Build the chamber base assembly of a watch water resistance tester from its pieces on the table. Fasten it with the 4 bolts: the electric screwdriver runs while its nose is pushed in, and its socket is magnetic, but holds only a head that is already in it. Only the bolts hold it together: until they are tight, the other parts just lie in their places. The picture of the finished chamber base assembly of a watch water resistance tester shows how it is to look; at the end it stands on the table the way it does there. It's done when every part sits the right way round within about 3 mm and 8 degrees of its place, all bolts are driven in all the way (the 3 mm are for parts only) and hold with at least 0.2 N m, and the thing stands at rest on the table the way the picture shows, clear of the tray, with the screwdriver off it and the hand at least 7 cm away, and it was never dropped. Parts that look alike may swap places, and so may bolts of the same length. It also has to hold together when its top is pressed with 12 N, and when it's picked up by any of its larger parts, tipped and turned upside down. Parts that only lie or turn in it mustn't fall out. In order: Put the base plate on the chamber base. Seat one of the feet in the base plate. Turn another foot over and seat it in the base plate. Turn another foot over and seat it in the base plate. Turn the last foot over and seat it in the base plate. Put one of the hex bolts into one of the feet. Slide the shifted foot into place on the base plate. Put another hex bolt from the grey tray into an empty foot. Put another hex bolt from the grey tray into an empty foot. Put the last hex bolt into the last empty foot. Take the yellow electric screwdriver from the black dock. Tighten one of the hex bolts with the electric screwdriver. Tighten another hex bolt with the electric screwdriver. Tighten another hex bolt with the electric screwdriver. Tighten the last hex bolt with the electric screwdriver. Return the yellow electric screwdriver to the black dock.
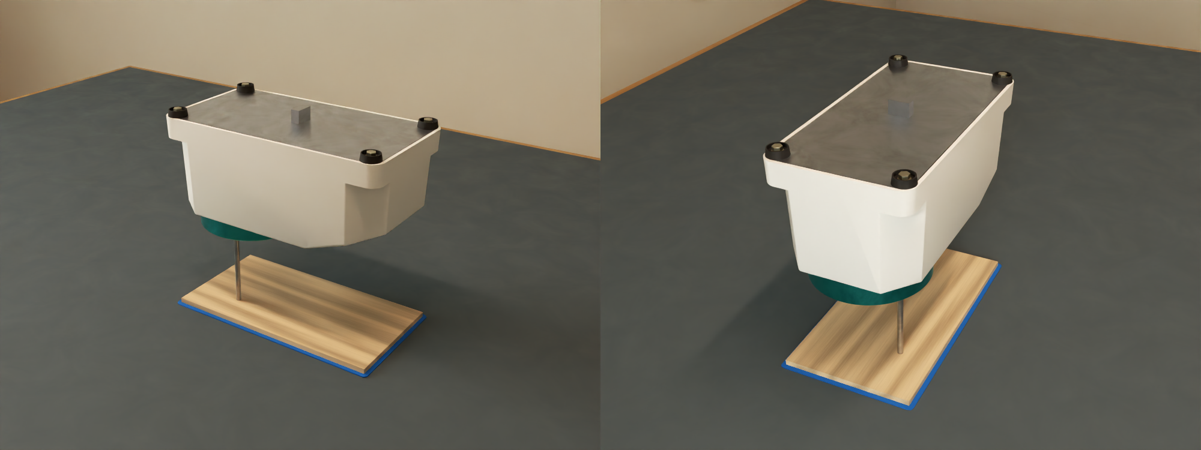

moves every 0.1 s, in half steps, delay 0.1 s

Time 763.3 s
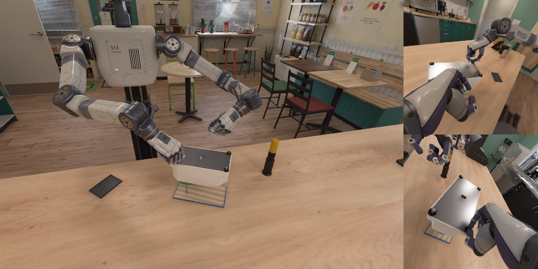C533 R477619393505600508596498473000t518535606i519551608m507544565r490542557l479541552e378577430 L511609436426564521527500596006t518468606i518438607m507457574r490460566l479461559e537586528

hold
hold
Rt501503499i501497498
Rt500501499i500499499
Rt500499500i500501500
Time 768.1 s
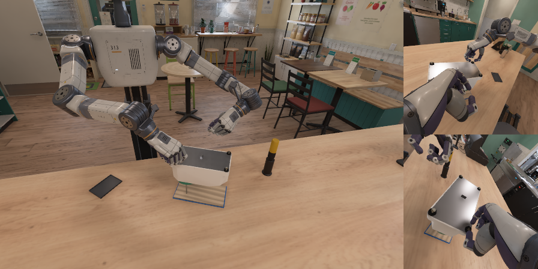C533 R477619393505600508596498473008t517530607i518564608m507543574r490540566l478539559e378577430 L511609436426564521527500596006t518468606i518438607m507457574r490460566l479461559e537586528

R500492500 L523494503499492504500t498517510i497475515
R498484500 L541490506497484509500t498522516i498467516
R496478501500502500500 L558486509494476513500t500529513i500477510
R486468502498504500500 L577482512493468517500t502524506
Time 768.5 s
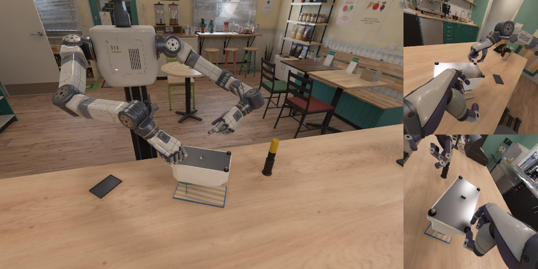C533 R477618393505600508596498473008t517530607i518564608m507543574r490540566l478539559e378577430 L515608437423562516522501598041t516488618i514408623m507457574r490460566l479461559e537586530

R474462504498506502500 L591480514493464519500t500513500i501496499
R456456505500510502500 L601482514491460522500t499504499
R440452505500514500500 L606486516490458524500
R424446506500518502500 L606492516490458524500
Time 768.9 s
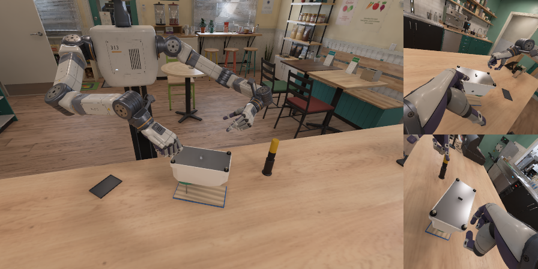C533 R470609394504600507594498467008t517530607i518564608m507543574r490540566l478539559e368575427 L536603439414549488491509599071t516512623i516396624m507457574r490460566l479461559e537586540

R414444507500520502500 L606496516492458524500e495512519
R408446508500522502500 L604502516492458524500
R404452507501522504500 L608506515492456524500
R402458507499522504500e413482500 L605512514490456524500
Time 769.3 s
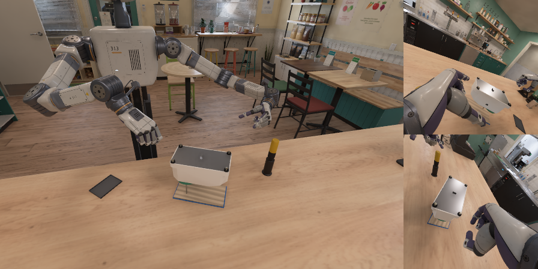C533 R454599395505600505589498455008t517530607i518564608m507543574r490540566l478539559e354575425 L556601441414534462464511592071t516512623i516396624m507457574r490460566l479461559e536588543

R400470510498522502500 L603518514490458524500
R394480509500522502500 L601524512490458524500
R392490509501520504500 L595530511492458524500e493516479
R390496509501522504500 L584534505493460521500
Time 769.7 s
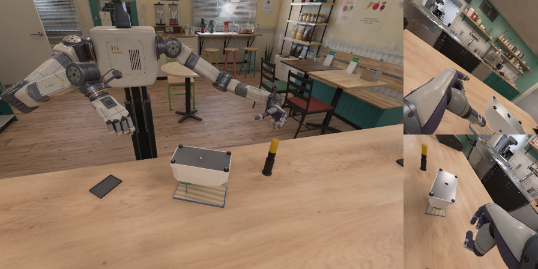C533 R433592397504600503581498441008t517530607i518564608m507543574r490540566l478539559e335572426 L579604443426516435435509576071t515512623i516396624m507457574r490460566l479461559e533592540

R392500509501522504500 L571532499493466519500
R392504509501522504500 L549526492494472515500
R390506509500522502500 L532518485496480511500
R392508511500522502500 L513512478497488507500
